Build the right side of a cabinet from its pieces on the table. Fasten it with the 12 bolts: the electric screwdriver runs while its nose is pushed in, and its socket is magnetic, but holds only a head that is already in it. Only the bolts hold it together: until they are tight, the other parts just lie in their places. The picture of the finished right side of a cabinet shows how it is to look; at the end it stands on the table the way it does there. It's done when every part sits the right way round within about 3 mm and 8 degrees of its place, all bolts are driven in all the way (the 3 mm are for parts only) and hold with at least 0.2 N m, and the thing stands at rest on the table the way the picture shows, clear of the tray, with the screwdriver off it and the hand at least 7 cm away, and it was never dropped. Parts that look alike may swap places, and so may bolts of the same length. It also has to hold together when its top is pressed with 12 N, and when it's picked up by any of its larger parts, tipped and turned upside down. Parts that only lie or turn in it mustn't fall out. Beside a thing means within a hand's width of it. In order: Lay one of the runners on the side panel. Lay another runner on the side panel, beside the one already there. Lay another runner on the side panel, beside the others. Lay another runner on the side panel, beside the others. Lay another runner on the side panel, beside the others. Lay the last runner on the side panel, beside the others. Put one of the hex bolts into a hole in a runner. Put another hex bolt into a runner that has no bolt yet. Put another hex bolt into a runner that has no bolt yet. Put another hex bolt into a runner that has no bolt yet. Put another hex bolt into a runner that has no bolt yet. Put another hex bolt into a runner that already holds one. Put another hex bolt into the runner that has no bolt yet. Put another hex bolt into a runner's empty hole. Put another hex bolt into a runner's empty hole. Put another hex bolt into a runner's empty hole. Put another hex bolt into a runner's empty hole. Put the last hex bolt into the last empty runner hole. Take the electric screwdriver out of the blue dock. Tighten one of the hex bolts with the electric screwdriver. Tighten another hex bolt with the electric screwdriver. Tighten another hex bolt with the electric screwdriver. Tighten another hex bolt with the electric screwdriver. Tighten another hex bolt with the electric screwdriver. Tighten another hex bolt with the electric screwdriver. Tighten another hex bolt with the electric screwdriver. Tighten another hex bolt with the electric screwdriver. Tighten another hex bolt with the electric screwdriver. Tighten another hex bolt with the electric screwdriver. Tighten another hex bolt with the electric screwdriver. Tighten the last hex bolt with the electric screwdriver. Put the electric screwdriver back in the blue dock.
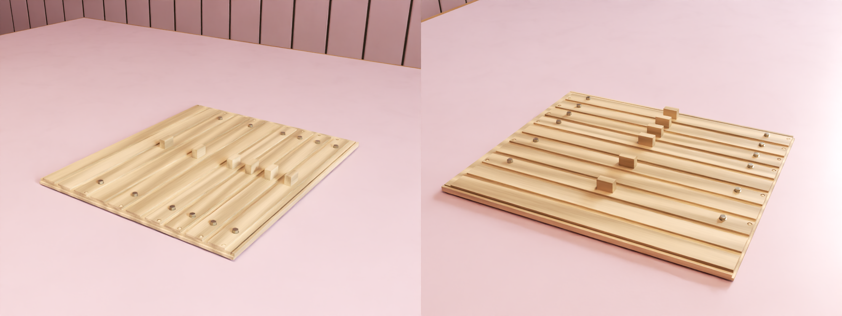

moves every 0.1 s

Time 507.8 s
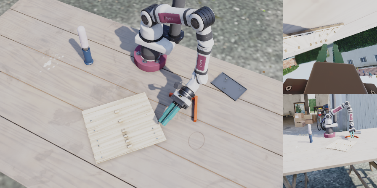C557 R525758385437545436547457423014

R536497506490510471504
R536499508491511471500
R536501511493512471500
R537502513494514472500
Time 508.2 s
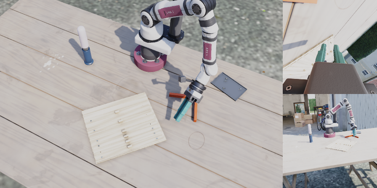C557 R541757389450562439510435425018

R537502515495516472500
R538502518497517472500
R539502520498518473500
R539501522499519474500
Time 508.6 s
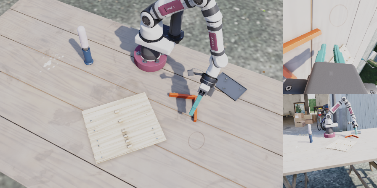C557 R558758397463576447464436433018

R538501524501520475500
R537502526503522476500
R537502529504523477500
R537501532505523479500
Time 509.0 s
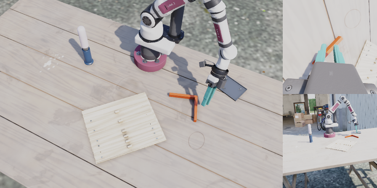C557 R574758409476588460424457451018

R535501534506524480500
R534501536507525482500
R533502537508525484500
R531504539510525486500
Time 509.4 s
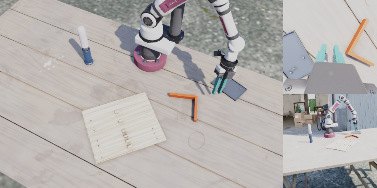C557 R587758423486595473405480477018

R529504539511525487500
R528506540511525489500
R527508540511525491500
R523513538511523493500
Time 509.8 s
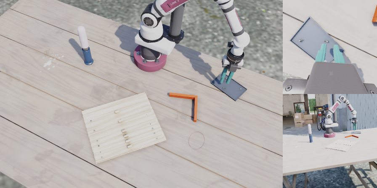C557 R601761442496600492402498517018

R518517532510519495500
R511519521507512497500
R504517509504506498500
R501511503
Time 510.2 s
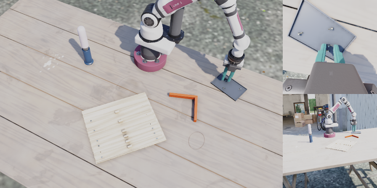C557 R605768449499600501405499533018

hold
hold
hold
hold
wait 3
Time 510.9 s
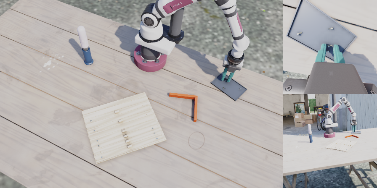C557 R605768449500600501405500532018

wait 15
R500502500
R500504500500499500500
R500506500
R499506500500499500500
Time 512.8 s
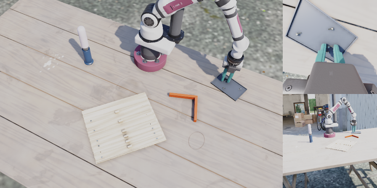C557 R605770449500600501405499532018

hold
R500501500
R500500500500500500491
hold
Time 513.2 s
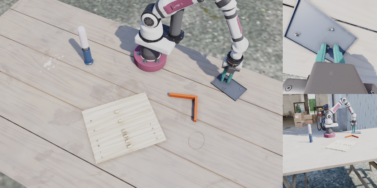C557 R605771449500600501405499531018

hold
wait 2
R499500498
R498499496
R498500495
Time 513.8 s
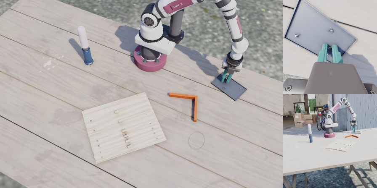C557 R605771448500600501405499531012

R498501495500500500506
hold
hold
hold
hold
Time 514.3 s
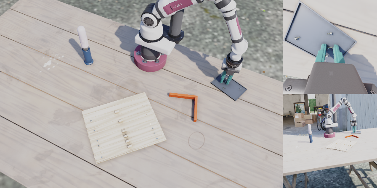C557 R604771447500600501405499531017

hold
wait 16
R500499500
R500493500500501500500
R500487500500503500503
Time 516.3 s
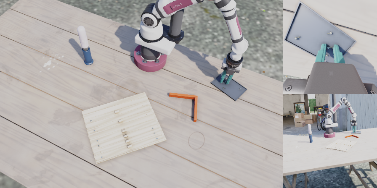C557 R604770447500600501405499531018

R500488500500509501503
R501491500500516502497
R502494500500524503500
R501497500500529504493
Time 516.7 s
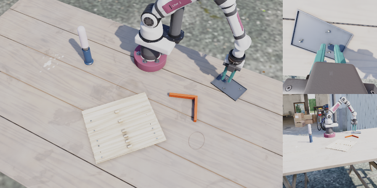C557 R605765447498600501415497553020

R501499500499530504500
R502499500499531504500
R502500500498532504500
R501501500497531504500
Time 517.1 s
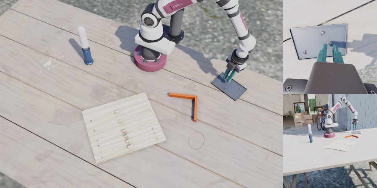C557 R605765447493600502445494583014

R501501501497531503500
R502501500497531503503
R502502500497529504500
R502504500497525503500
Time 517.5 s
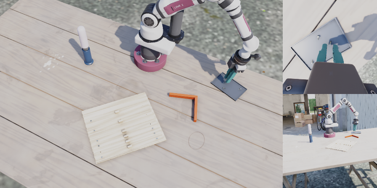C557 R606766447487599502494497600017

R501507500498518502496
R500508500498510502500
R501504500499504501500
R500501500500501500507
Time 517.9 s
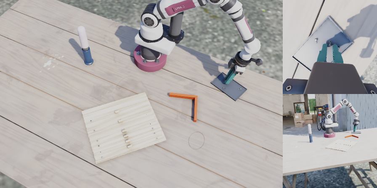C557 R606768447485599502512500599013

hold
hold
hold
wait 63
R500502500
